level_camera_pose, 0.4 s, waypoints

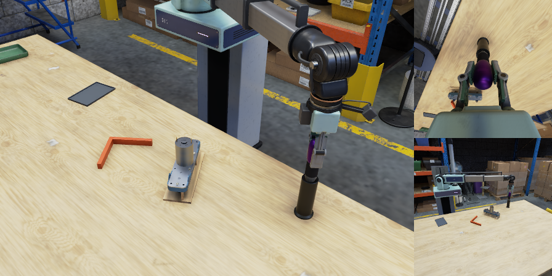R 244 571 732, 1 100 0, -6 0 -100, 34. Base. Camera 753, 0 58 81, 100 0 0
R561643433501600500494500400034 B500500500

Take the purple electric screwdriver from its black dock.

R561626433501600499494499400000
